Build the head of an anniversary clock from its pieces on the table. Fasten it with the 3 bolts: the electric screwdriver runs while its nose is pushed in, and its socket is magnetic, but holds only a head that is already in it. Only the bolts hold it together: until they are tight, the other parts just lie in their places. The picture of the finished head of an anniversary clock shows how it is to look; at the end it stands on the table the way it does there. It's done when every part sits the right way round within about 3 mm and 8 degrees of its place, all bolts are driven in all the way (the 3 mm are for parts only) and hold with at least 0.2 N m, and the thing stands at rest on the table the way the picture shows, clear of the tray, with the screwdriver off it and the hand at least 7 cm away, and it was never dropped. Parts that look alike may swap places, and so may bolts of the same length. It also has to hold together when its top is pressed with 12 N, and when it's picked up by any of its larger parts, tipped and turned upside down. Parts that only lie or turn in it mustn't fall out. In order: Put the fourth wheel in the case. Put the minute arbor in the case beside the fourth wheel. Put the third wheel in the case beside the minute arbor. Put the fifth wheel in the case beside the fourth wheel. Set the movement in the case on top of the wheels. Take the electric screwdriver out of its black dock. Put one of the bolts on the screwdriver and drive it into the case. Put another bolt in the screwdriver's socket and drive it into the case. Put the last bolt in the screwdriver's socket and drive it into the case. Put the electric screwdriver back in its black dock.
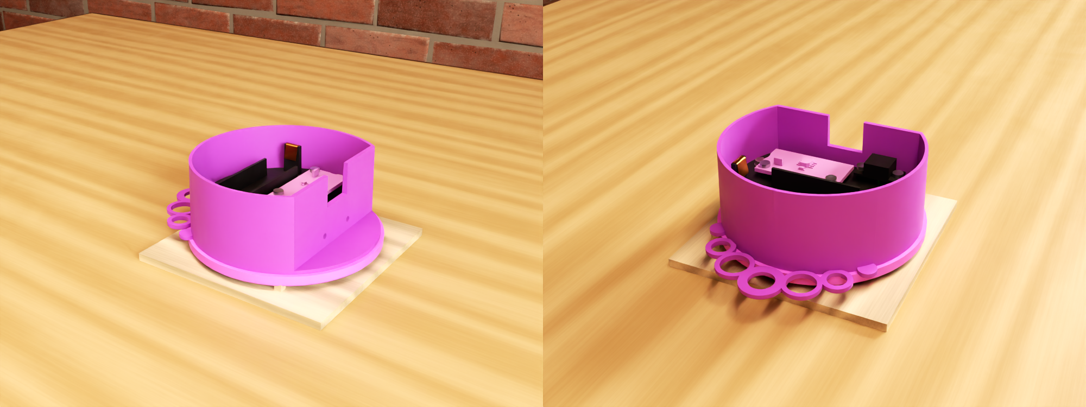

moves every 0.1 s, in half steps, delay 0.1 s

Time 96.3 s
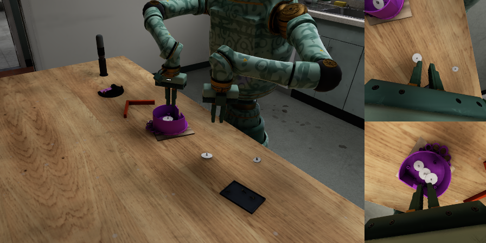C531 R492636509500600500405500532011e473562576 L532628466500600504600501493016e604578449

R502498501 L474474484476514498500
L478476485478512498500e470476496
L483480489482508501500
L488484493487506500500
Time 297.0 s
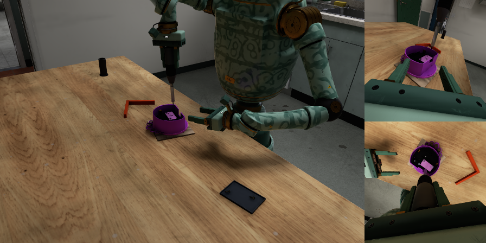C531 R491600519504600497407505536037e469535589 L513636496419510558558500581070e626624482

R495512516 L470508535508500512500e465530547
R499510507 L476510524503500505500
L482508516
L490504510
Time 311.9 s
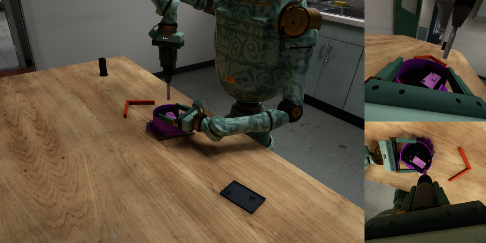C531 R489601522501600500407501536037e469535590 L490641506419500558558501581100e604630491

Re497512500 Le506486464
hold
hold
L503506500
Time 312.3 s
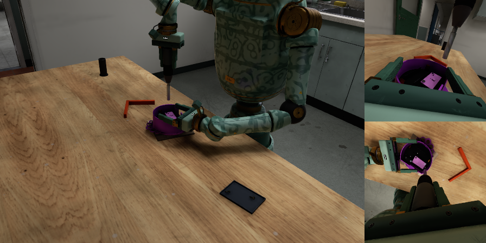C531 R489601522501600500407501536037e469536590 L489641506419499558558501581100e604628486

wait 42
L503504500
L504500498
R502496501 L511494493498500496500
L521486483493500489500
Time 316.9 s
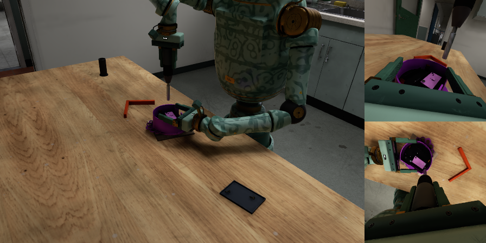C531 R489602522501600500407501536037e469536590 L490641506419500558558500581100e604628486

L534480473486500486460
L548480459471502485460
L557488448459508488460
L557498438445512495460
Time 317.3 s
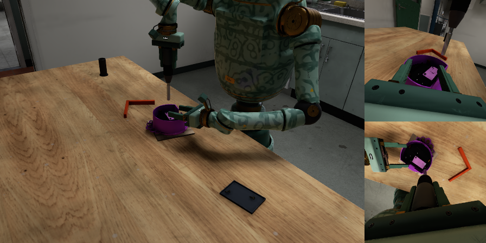C531 R489601522501600500407501536037e469536590 L499637497421520558560510579042e614619470

L554508433433518503468
L551514430428526509500
L546516427426532513500
L544516425426536513500
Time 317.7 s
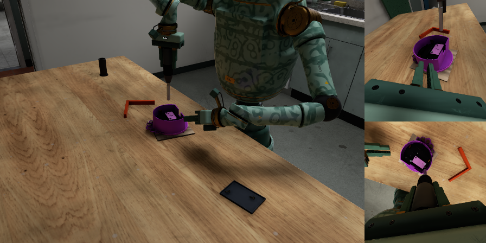C531 R489601522501600500407501536037e469536590 L508639484427542554568544558010e620611462

L543516427427540511500
L544516425430544511500
L546516427431546509500
L546514427435550507500
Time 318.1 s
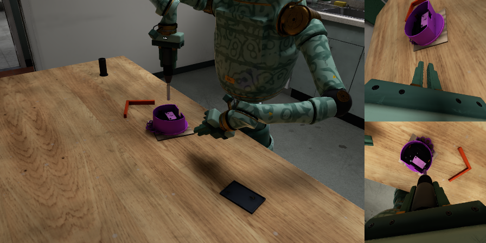C531 R489601522501600500407501536037e469536590 L517643468438562547573568506010e623603456

L546514427438554504500
L547514425439556503500
L549516426443558501500
L549516426446564498500
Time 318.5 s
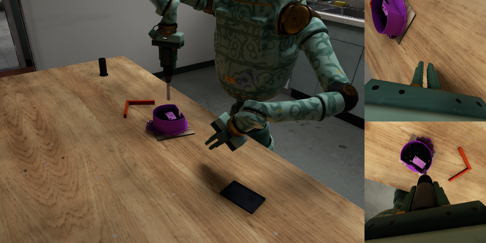C531 R489601522501600500407501536037e469536590 L528646451453581535558558443010e623596451

L549514426448566494500
L547512425452568493500
L547512425456570491500
L549512426459570490500
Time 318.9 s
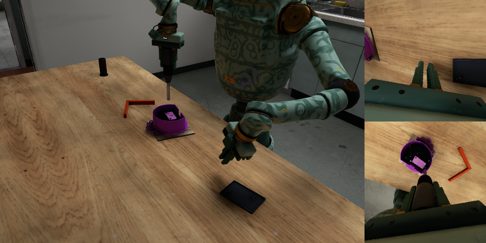C531 R489601522501600500407501536037e469536590 L537649436469592525526533409010e622593449

L549512426462572487500
L550510425465574483500
L545510428471570482500
L540510437475564483500
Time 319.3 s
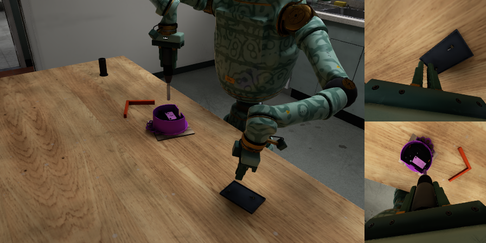C531 R489601522501600500407501536037e469536590 L547651420488599511476508403010e618592448

L533508449481552485500
L523504465486536489500
L513502480492520494500
hold
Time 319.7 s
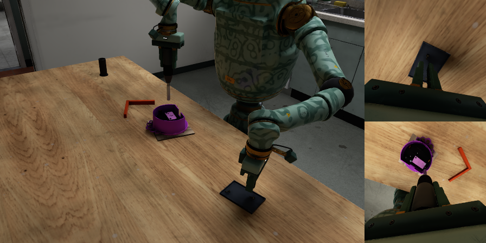C531 R489601522501600500407501536037e469536590 L553653411499600501446501416010e615591447

L501500498498502499500
hold
hold
hold
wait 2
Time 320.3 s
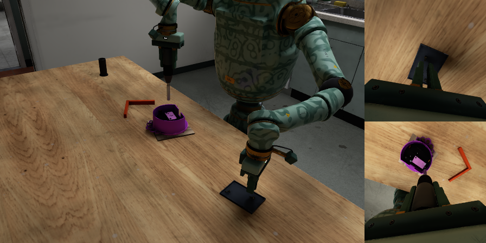C531 R489601522501600500407501536037e469536590 L553653410500600500444500417010e615591447

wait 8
L500500503
L500510503500502500500
L500522503500506500500
L500530503500506500500
L500532503499504502500
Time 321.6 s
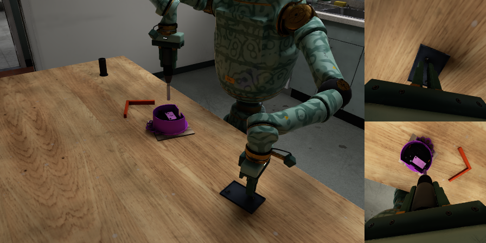C531 R489601522501600500407501536037e469536590 L553656410501600500442501418010e615592448

L500524503
L500514503500502500500
hold
L500502500500500500490
